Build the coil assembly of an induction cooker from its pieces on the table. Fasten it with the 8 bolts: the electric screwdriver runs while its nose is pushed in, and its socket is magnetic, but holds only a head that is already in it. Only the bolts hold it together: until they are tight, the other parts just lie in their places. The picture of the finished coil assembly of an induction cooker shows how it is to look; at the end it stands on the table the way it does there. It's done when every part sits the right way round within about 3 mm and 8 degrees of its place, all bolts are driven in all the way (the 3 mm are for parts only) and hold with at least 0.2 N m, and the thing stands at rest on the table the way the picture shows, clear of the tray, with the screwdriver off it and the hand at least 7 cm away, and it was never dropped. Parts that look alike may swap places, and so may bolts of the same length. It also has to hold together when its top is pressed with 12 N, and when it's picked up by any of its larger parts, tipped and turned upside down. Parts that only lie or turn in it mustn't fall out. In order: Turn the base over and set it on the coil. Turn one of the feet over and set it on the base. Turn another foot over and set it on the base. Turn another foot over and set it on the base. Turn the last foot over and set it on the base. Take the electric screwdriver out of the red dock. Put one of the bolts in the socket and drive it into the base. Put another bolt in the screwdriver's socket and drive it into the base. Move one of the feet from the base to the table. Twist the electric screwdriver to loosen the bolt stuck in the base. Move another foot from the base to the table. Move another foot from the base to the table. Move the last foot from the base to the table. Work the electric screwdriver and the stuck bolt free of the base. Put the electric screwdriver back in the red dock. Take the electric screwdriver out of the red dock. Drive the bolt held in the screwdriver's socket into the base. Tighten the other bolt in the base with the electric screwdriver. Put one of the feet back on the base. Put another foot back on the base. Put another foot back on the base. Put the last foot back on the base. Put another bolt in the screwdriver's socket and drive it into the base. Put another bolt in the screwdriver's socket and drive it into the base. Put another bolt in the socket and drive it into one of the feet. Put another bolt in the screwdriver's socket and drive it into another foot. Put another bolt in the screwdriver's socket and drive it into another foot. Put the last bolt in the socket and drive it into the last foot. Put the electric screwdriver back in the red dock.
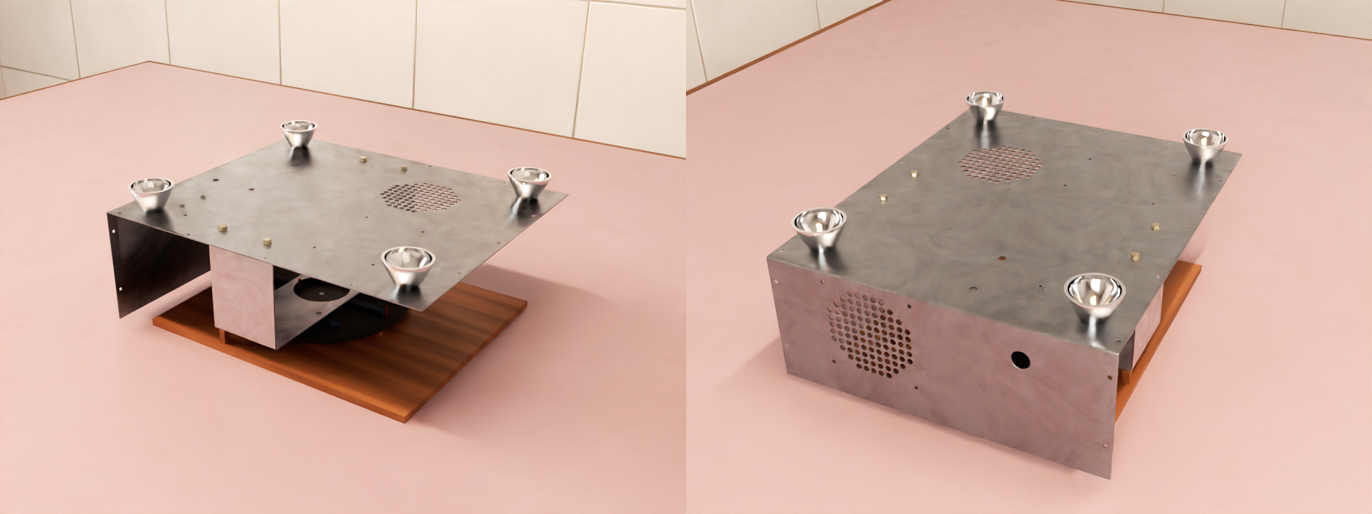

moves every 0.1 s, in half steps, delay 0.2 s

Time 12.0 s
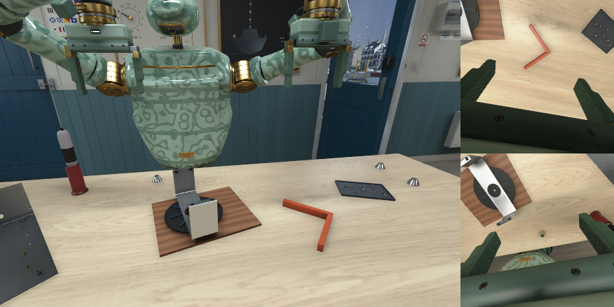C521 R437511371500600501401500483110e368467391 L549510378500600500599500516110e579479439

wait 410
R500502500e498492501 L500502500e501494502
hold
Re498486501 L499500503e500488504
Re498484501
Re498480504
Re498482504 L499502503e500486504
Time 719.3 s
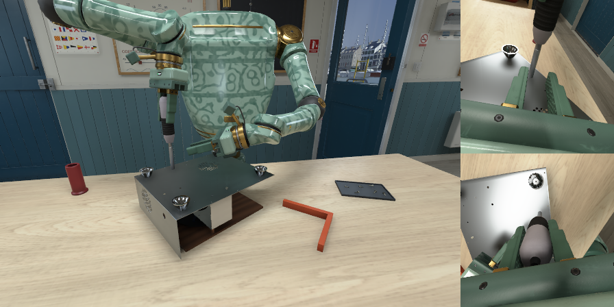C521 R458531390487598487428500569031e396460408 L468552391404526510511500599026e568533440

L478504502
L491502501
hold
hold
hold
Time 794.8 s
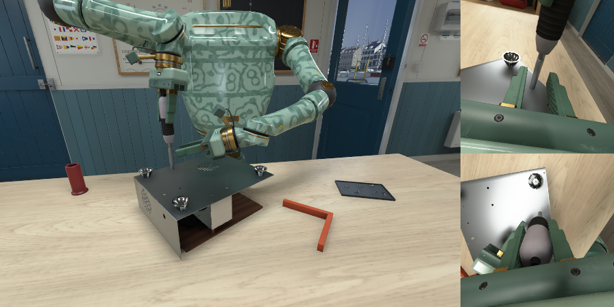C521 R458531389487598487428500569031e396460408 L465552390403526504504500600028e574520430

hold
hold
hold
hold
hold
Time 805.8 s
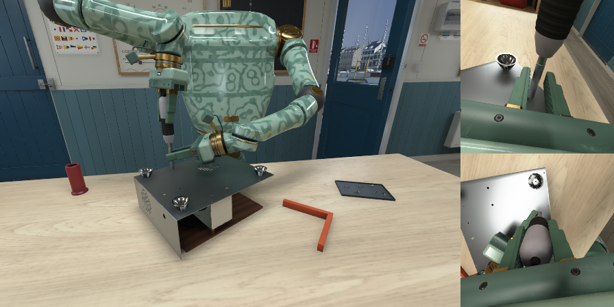C521 R458531389487598487428500569031e396460408 L458556391403526504504500600020e566523431

hold
hold
hold
hold
hold
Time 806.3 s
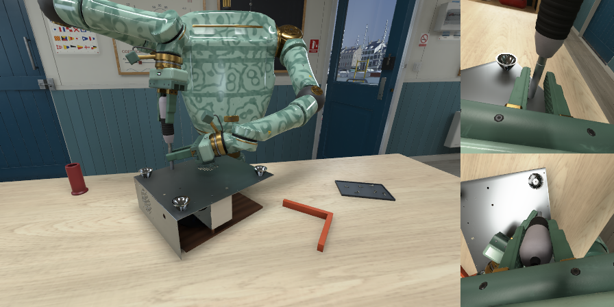C521 R458531389487598487428500569031e396460408 L458556391403526504504500600020e567523431

hold
hold
hold
hold
hold
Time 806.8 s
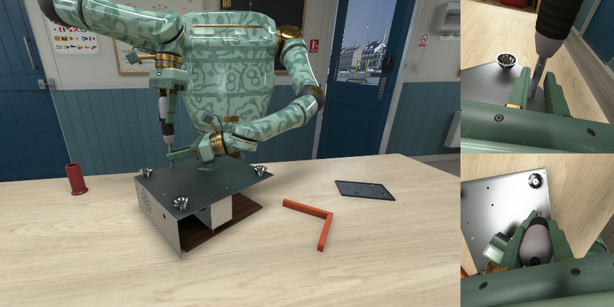C521 R458531389487598487428500569031e396460408 L458556391403526504504500600020e567523431

hold
hold
hold
hold
hold
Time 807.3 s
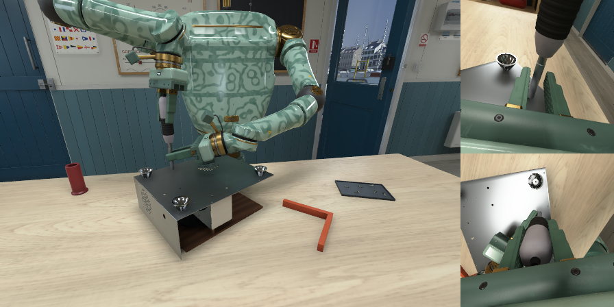C521 R458531389487598487428500569031e396460408 L458556391403526504504500600020e567523431

L500498500500500500494
L501498497
L501498495
L500500496
L498500497
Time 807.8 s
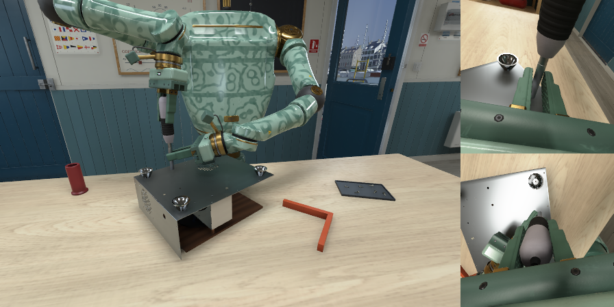C521 R458531389487598487428500569031e396460408 L458555390403526504504500600015e566523430

L493498497
L487498498
L485500498
L485500498
L484500496
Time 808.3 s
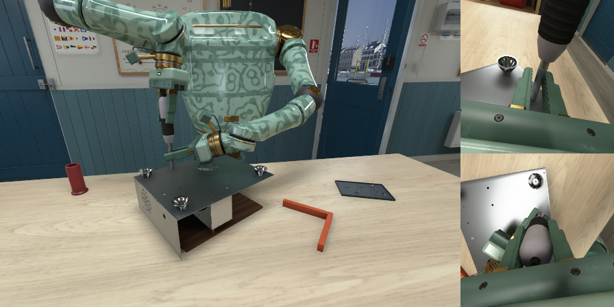C521 R458531389487598487428500569031e396460408 L455555390403526505505500600015e564523430

L483500499
L485498498
L483498499
L483498499
L485500498
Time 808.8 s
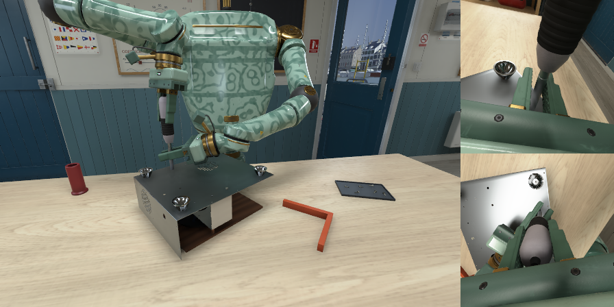C521 R458531389487598487428500569031e396460408 L451555390403526505505500600015e560523430

L492500498500500500500
hold
hold
hold
hold
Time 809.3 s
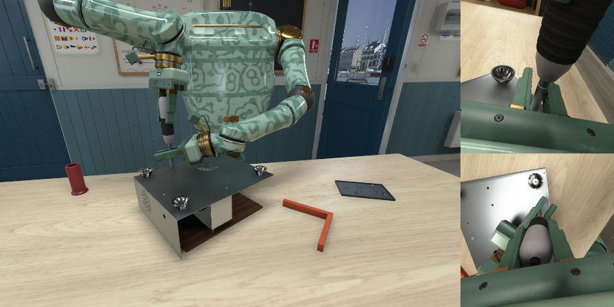C521 R458531389487598487428500569031e396460408 L449556390403525505505500600015e558523430

hold
hold
hold
hold
L501498502
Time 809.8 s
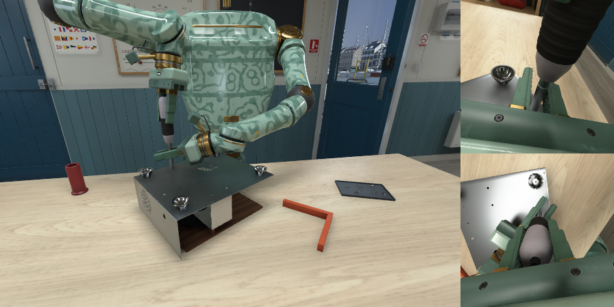C521 R458531389487598487428500569031e396460408 L449556390403526505505500600015e558523430

L501498509
L502500515
L501500513
L503500512
L508498509
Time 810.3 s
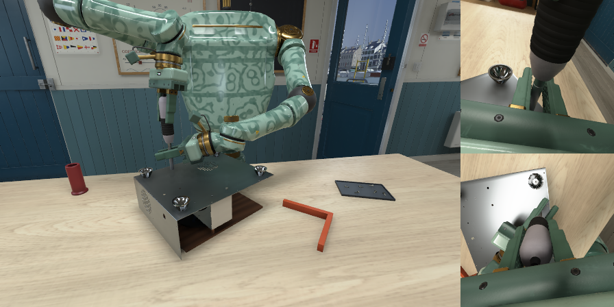C521 R458531389487598487428500569031e396460408 L450555391403526504504500600015e560523430

L513498506
L515498505
L516500507
L516500507
L516500504
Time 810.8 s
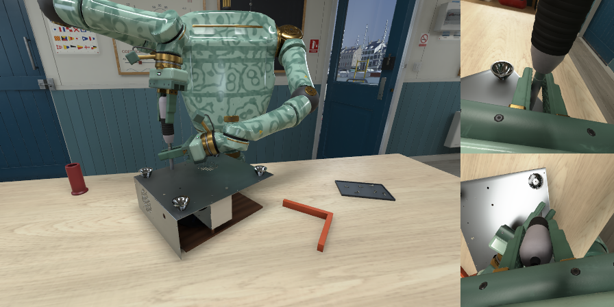C521 R458531390487598487428500569031e396460408 L453555391403526504504500600016e562523430

L518500503
L519500505
L516500504
L514498503
hold
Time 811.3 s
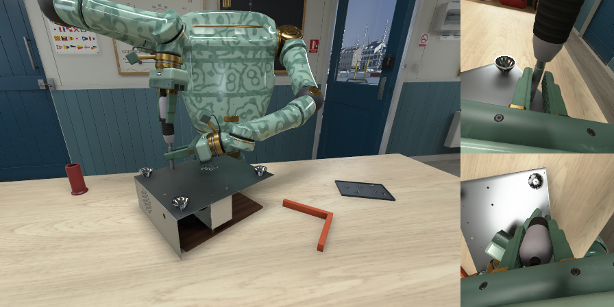C521 R458531390487598487428500569031e396460408 L457555391403526504504500600015e566523431

L503500505
hold
hold
hold
hold
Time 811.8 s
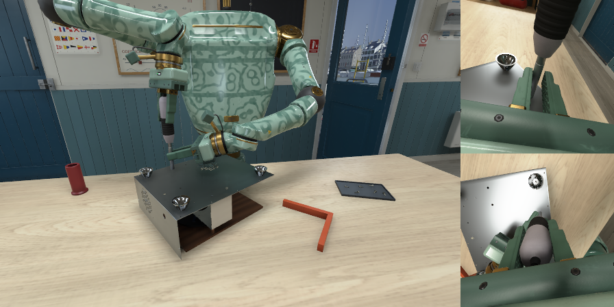C521 R458531390487598487428500569031e396460408 L458555391403526504504500600015e567523431

hold
hold
hold
hold
hold
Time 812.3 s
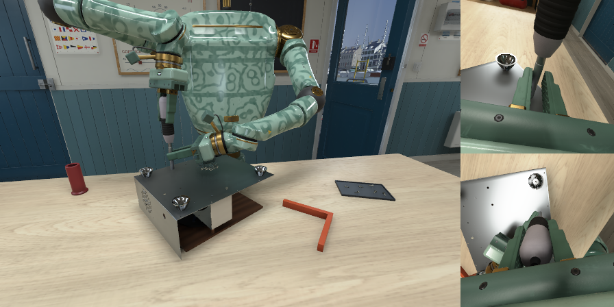C521 R458531390487598487428500569031e396460408 L458555391403526504504500600015e567523431

hold
hold
hold
hold
hold
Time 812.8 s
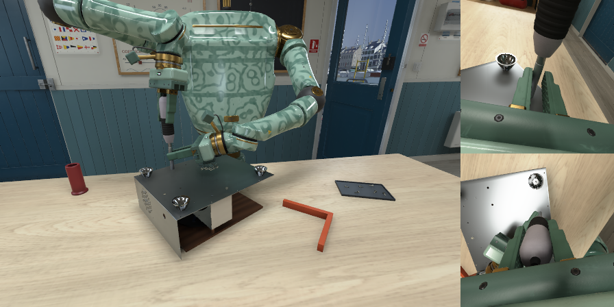C521 R458531390487598487428500569031e396460408 L458555391403526504504500600015e567523431

hold
hold
hold
hold
hold
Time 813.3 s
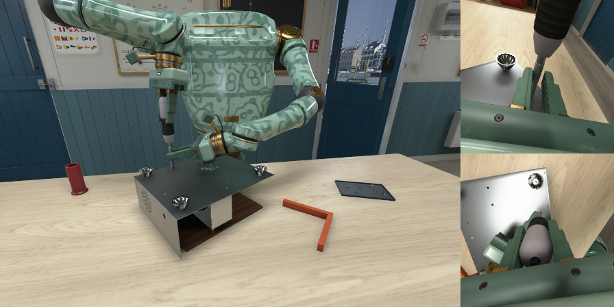C521 R458531390487598487428500569031e396460408 L458555391403526504504500600015e567523431

hold
hold
hold
hold
hold
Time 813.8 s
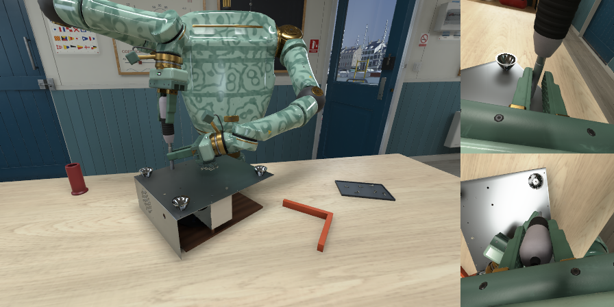C521 R458531390487598487428500569031e396460408 L458555391403526504504500600015e567523431

hold
hold
hold
hold
hold
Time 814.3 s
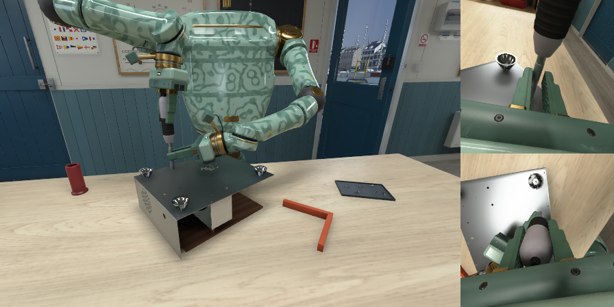C521 R458531390487598487428500569031e396460408 L458555391403526504504500600015e567523431

hold
hold
L499498503
L497498499
L492498498
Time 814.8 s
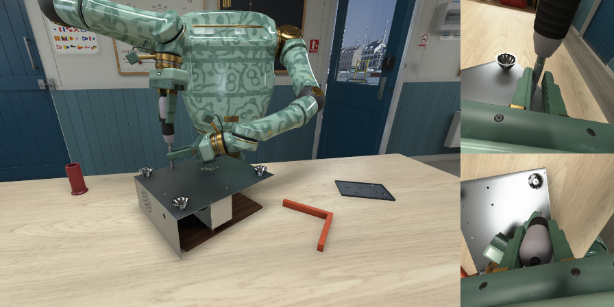C521 R458531390487598487428500569031e396460408 L458555391403526504504500600015e567523431

L486500499
L488500500
hold
hold
hold
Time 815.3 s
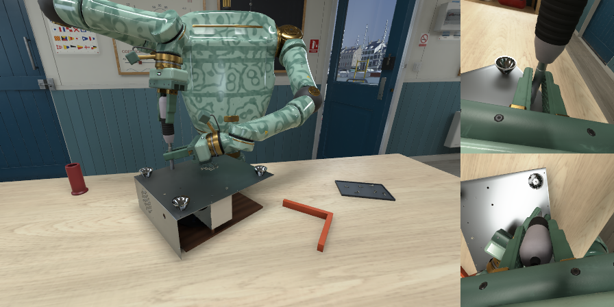C521 R458531390487598487428500569031e396460408 L455555391403526505505500600014e564523431

hold
hold
Le496514512
hold
hold
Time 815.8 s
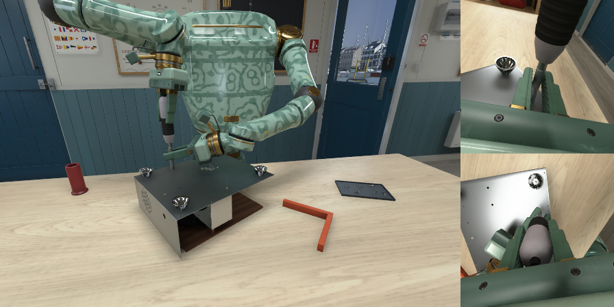C521 R458531390487598487428500569031e396460408 L455555391403526505505500600014e564525432

hold
hold
hold
hold
hold
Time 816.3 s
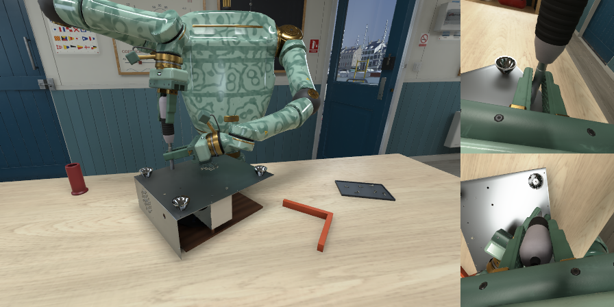C521 R458531390487598487428500569031e396460408 L455555391403526504505500600014e564525432

hold
hold
hold
hold
hold
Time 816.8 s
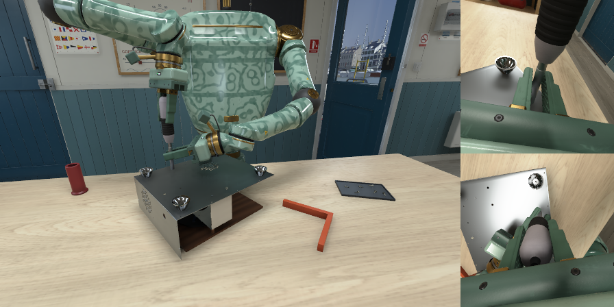C521 R458531390487598487428500569031e396460408 L455555391403526504505500600014e564525432

L499500503500500500486
hold
R500498500
hold
hold
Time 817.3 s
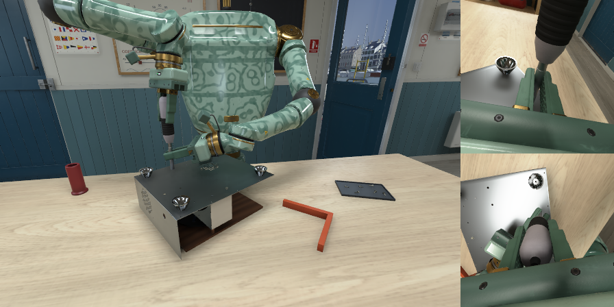C521 R458531390487598487428500569031e396460408 L455555391403526504504500600010e564525432

hold
hold
hold
hold
Le497508507
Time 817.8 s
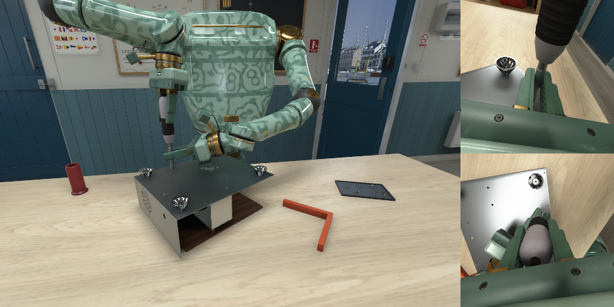C521 R458531390487598487428500569031e396460408 L455555391403526504504500600010e564525432

hold
hold
hold
hold
hold
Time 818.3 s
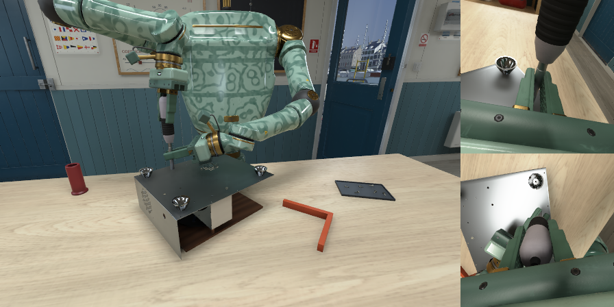C521 R458531390487598487428500569031e396460408 L455555391403526504504500600010e563526433

hold
hold
hold
hold
hold
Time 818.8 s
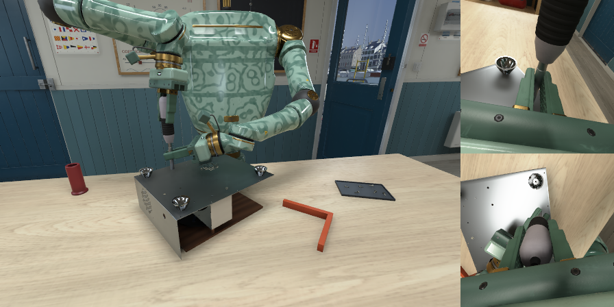C521 R458531390487598487428500569031e396460408 L455555391403526504504500600010e563526433

hold
hold
hold
hold
hold
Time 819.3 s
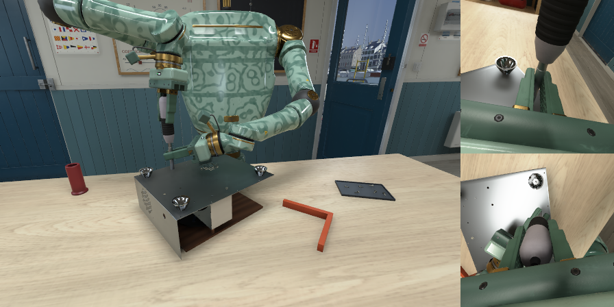C521 R458531390487598487428500569031e396460408 L455555391403526504504500600010e563526433

hold
L499502503
hold
hold
hold
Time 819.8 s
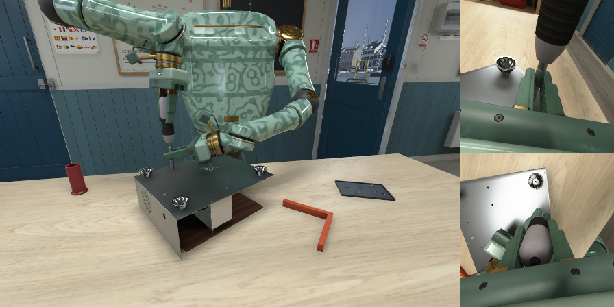C521 R458531390487598487428500569031e396460408 L455555391403526504504500600010e563526433

hold
hold
hold
hold
Le493514511
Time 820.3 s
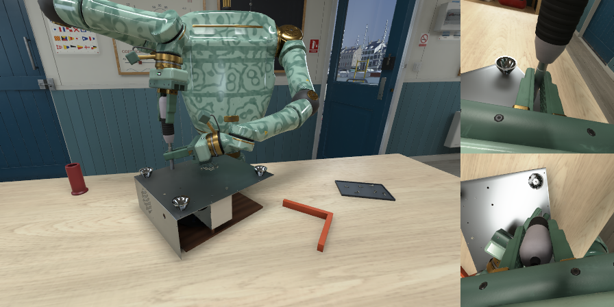C521 R458531390487598487428500569031e396460408 L455555391403525504504500600010e563526433

hold
hold
hold
L499502503
L499504503
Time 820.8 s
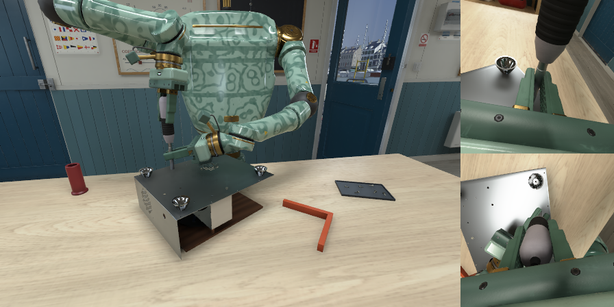C521 R458531390487598487428500569031e396460408 L455556391403525504504500600010e563528435

hold
L499506503
hold
hold
hold
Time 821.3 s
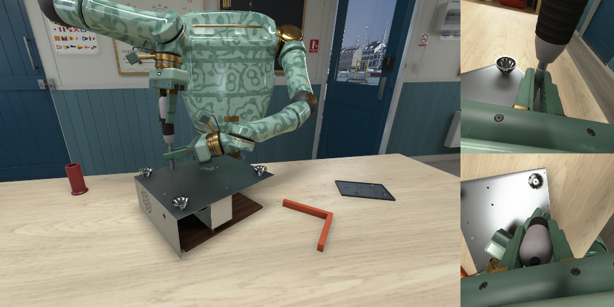C521 R458531390487598487428500569031e396460408 L455556391403525504504500600010e562528435

hold
hold
hold
hold
Le493510509
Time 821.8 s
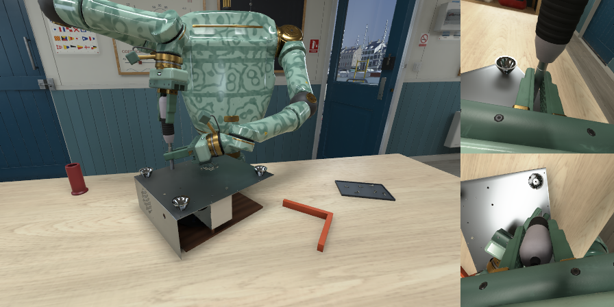C521 R458531390487598487428500569031e396460408 L455556391403525504504500600010e562528435

hold
hold
hold
hold
L499506503
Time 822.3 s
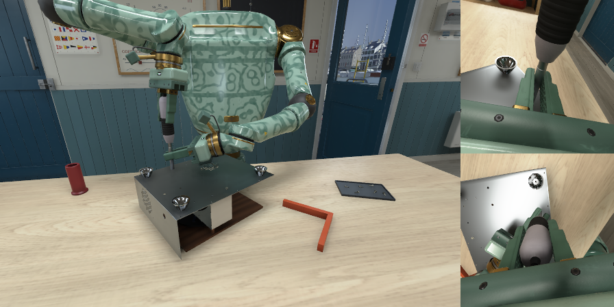C521 R458531390487598487428500569031e396460408 L455556391403525504504500600010e562529436

L499508503
hold
hold
hold
hold
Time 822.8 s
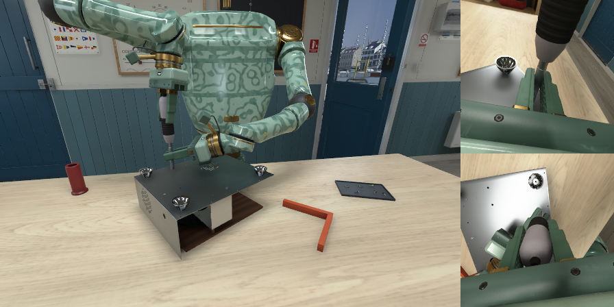C521 R458531390487598487428500569031e396460408 L455556391403525504504500600010e562529436

hold
hold
L499508503
hold
Le492508510
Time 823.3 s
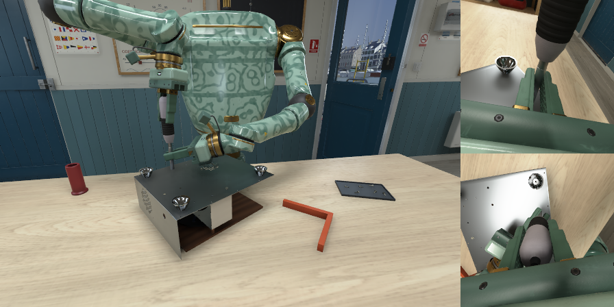C521 R458531390487598487428500569031e396460408 L455556391403525504504500600010e562529436

hold
hold
hold
hold
hold
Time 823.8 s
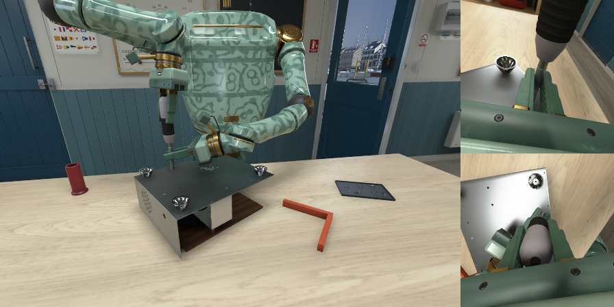C521 R458531390487598487428500569031e396460408 L455556391403525504504500600010e561530437

hold
hold
hold
hold
hold
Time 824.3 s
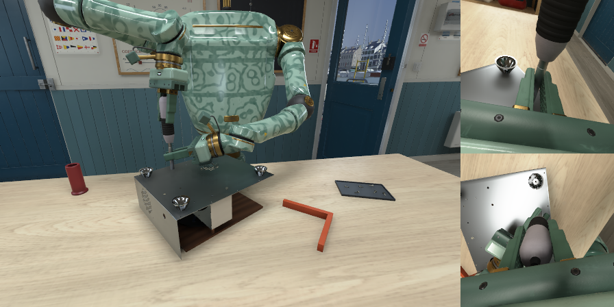C521 R458531390487598487428500569031e396460408 L455556391403525504504500600010e561530437

hold
hold
hold
hold
hold
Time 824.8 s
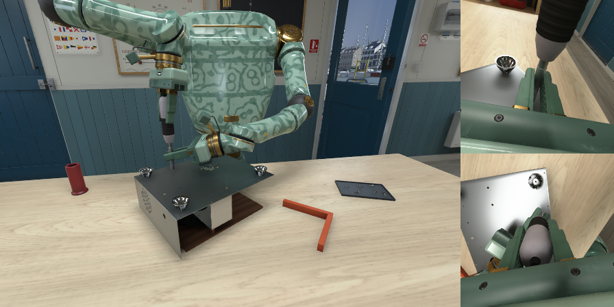C521 R458531390487598487428500569031e396460408 L455556391403525504504500600010e561530437

hold
hold
hold
hold
hold
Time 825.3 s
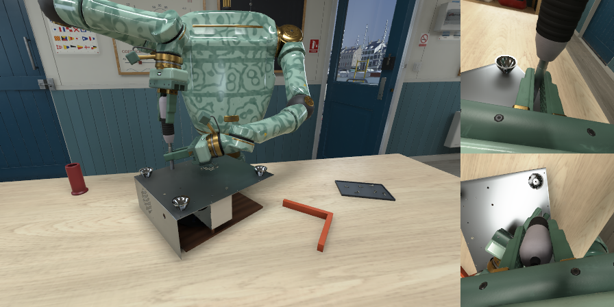C521 R458531390487598487428500569031e396460408 L455556391403525504504500600010e561530437

hold
hold
hold
hold
L499506503
